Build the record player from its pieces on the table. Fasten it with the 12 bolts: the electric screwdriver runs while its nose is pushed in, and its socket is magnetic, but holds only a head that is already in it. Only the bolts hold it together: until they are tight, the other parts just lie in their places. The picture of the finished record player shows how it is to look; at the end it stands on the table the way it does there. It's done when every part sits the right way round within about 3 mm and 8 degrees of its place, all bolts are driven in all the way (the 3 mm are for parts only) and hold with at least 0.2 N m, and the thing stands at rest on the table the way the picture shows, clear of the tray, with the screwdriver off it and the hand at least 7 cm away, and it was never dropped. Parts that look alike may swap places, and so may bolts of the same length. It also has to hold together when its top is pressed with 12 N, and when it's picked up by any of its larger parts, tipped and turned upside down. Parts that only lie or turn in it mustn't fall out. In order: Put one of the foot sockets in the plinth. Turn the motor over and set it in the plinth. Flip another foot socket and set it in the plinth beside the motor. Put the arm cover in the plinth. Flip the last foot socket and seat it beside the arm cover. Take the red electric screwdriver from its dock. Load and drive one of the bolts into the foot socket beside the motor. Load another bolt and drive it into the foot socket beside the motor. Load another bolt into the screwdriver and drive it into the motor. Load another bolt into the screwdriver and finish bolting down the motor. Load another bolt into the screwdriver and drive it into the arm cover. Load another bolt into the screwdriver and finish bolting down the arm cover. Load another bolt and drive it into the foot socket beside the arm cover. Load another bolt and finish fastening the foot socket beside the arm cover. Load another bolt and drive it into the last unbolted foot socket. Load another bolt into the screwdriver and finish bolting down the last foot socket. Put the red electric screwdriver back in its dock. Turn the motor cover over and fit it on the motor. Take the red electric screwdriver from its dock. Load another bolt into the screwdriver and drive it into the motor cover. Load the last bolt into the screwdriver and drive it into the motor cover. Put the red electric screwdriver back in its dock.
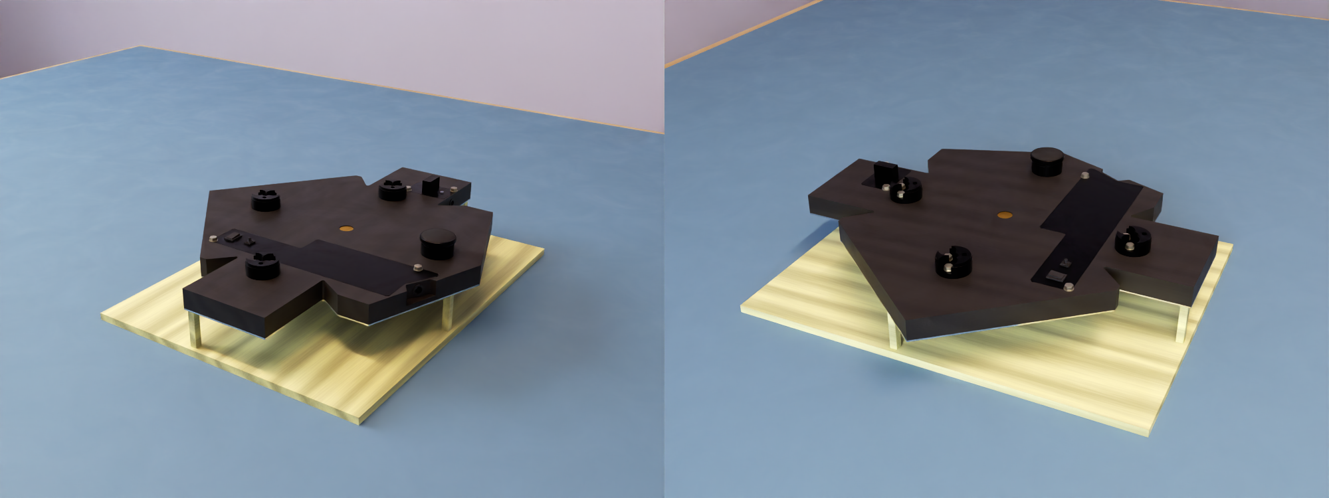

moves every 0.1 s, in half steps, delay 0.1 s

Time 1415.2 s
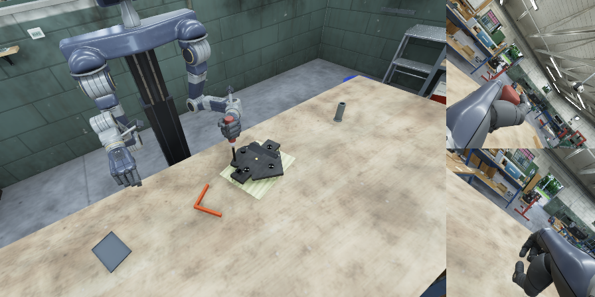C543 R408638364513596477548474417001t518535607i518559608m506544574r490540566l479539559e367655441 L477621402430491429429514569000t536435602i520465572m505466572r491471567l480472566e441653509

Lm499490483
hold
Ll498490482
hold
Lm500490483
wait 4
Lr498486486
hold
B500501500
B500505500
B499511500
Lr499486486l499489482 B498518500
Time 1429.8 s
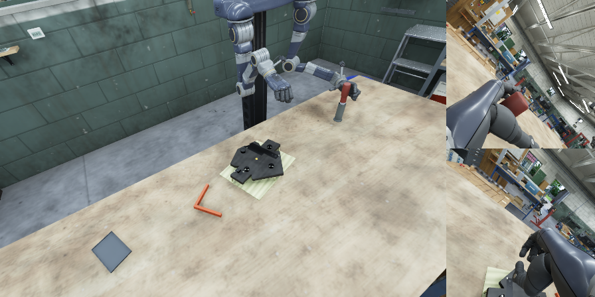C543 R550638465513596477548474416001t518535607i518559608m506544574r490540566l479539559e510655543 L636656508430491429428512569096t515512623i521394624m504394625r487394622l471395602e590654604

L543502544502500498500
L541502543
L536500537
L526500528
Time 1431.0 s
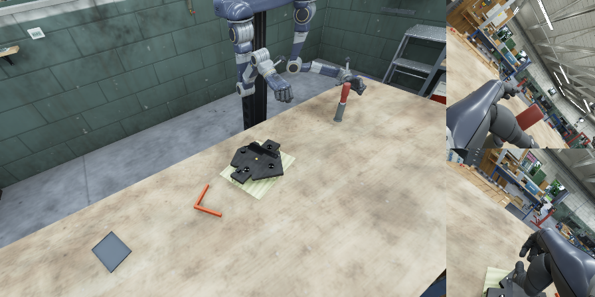C543 R550638465513596477548474416001t518535607i518559608m506544574r490540566l479539559e510655543 L648657519430492429429512569096t515512623i521394624m504394625r487394622l471395602e594655600

hold
hold
hold
hold
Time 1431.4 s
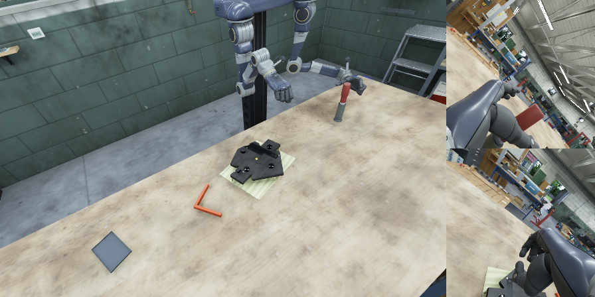C543 R550638465513596477548474416001t518535607i518559608m506544574r490540566l479539559e510655543 L648657519430492429429512569096t515512623i521394624m504394625r487394622l471395602e594655600

done
